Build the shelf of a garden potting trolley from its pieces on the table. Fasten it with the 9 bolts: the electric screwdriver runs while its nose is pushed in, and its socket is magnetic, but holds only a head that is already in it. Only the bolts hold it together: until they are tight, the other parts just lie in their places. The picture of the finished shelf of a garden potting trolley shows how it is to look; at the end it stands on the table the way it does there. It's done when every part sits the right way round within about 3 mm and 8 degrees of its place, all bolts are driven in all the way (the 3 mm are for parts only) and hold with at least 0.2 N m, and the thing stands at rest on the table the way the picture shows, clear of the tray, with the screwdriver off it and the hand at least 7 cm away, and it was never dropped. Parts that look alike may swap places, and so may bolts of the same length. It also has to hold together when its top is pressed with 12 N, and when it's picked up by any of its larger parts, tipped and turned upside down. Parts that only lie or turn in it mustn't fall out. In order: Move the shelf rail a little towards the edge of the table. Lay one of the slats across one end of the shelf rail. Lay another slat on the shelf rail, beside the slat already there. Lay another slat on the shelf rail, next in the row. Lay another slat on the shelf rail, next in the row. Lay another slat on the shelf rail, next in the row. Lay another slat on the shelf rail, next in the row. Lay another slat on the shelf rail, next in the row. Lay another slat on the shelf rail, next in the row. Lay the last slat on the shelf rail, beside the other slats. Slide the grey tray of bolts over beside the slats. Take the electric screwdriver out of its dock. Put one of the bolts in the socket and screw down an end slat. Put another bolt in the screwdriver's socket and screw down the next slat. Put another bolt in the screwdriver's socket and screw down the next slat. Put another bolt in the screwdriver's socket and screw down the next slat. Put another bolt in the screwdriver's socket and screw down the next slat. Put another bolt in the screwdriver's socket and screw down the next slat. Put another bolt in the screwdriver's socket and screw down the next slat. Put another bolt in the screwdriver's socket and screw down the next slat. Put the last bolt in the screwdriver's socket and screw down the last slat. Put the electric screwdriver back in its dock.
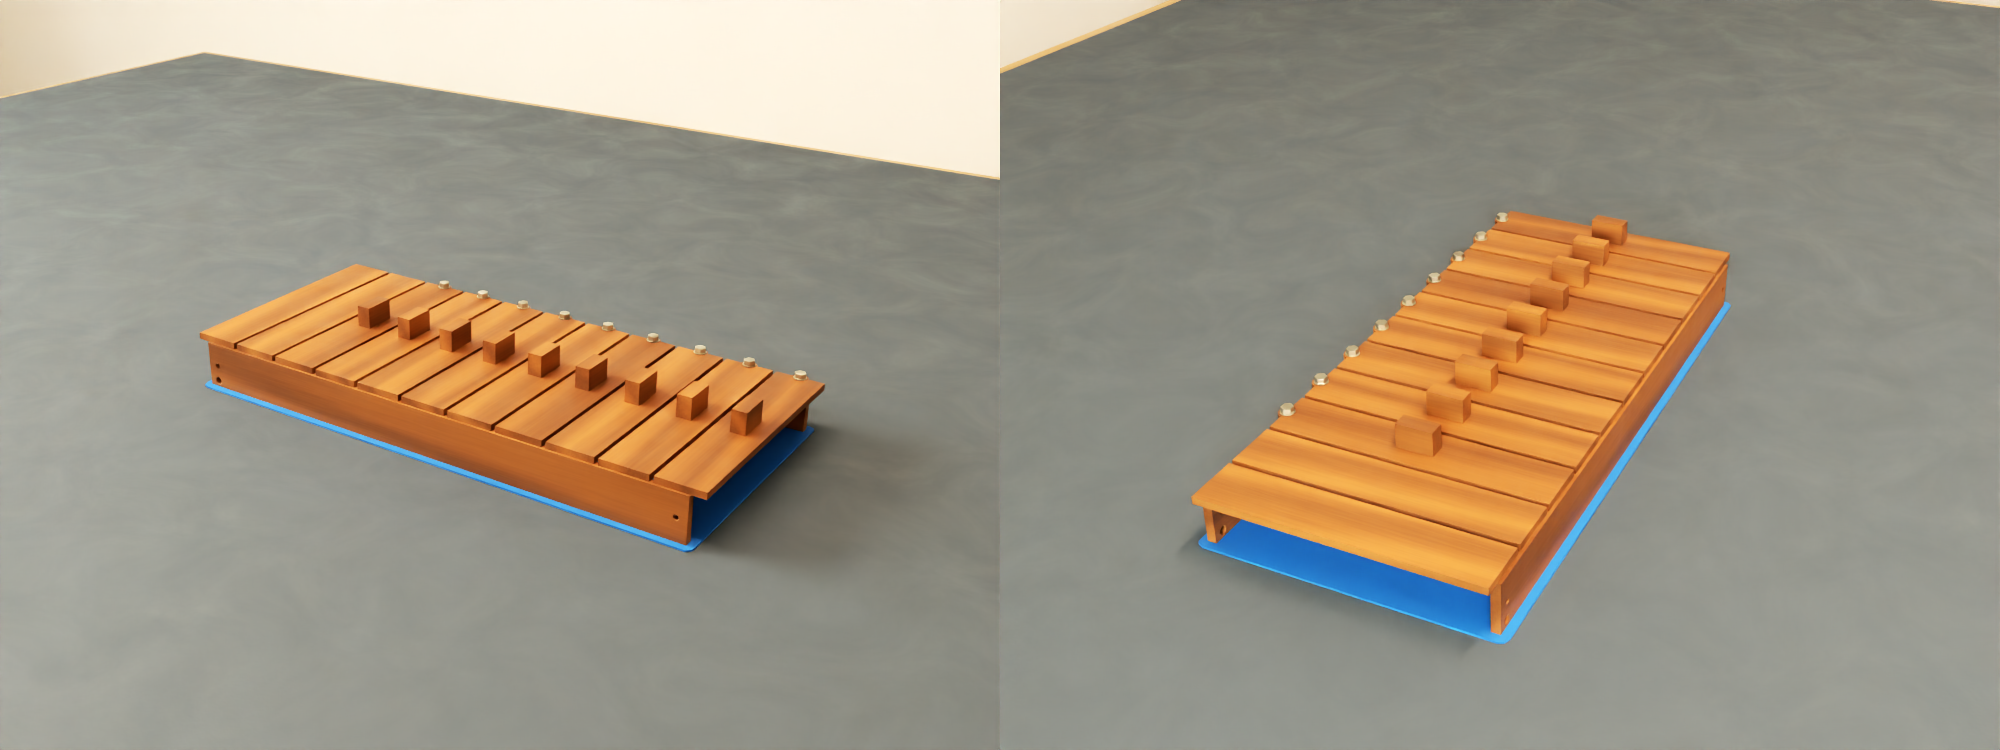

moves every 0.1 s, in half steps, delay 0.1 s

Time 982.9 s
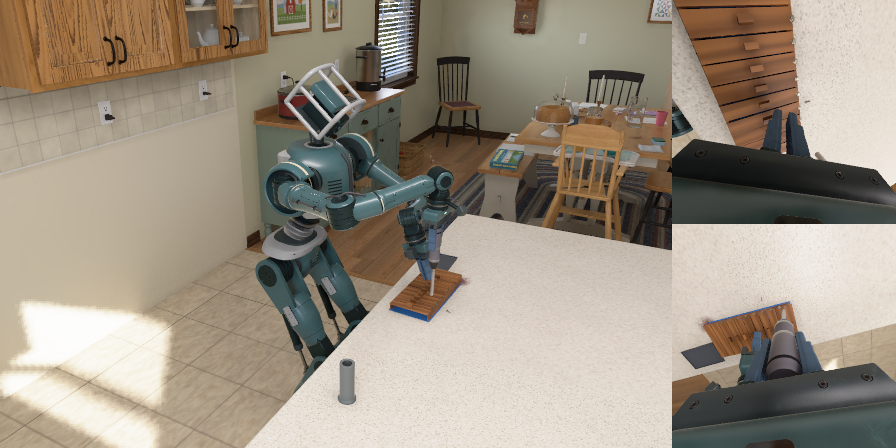C523 R573686640500600500445500417032e504648618 L576726667530594481560466428008e578688749

L553508517487420527500
L553508517489420527500
L554508521493418524500e499506504
L554508523495416524500
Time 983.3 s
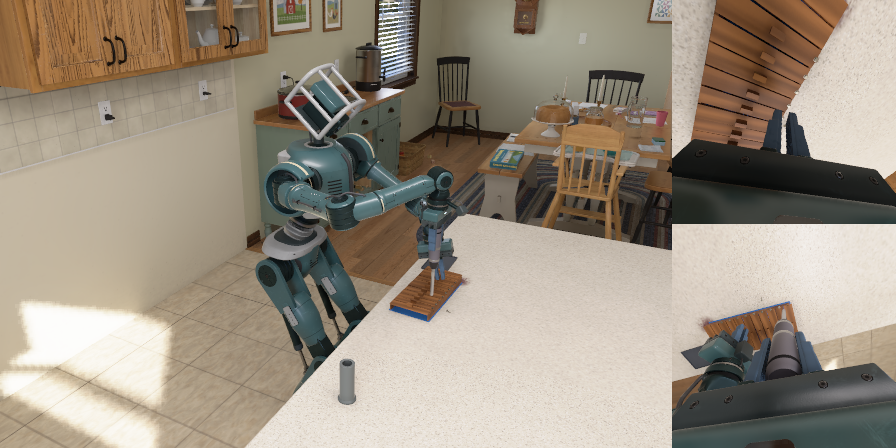C523 R573686640500600500445500417032e504648618 L588728671520597487595478477008e577692751

L556508521496416521500
L554508521498416521500
L553506519502418518500
L553508519504420518500
